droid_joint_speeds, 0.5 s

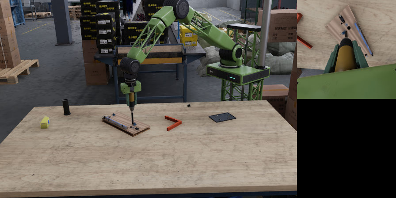R joints -7 54 79 -1 47 108, 1007 105 161, 0 -3 -100, 98 -18 0, 34. Torso joints 698. Base. Camera 1822 1549 845, -51 -78 -37, -83 55 -3

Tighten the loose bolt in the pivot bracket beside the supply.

[0.00, 0.00, 0.03, 0.00, -0.02, 0.00, 0.77, 0.000, 0.000, 0.000, 0.000]
